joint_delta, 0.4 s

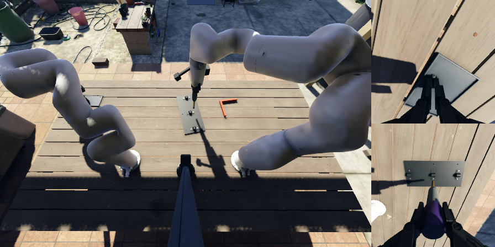R joints 26 -9 14 120 3 68 -64, 390 -49 268, 0 2 -100, 98 21 1, 34. L joints -28 36 -18 103 17 44 65, 476 720 32, 1 -2 -100, 87 50 0, 6. Camera -97 0 788, 46 0 -89, 0 -100 0

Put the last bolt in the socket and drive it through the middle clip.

R500500500499500502500466 L500505501499502496499502
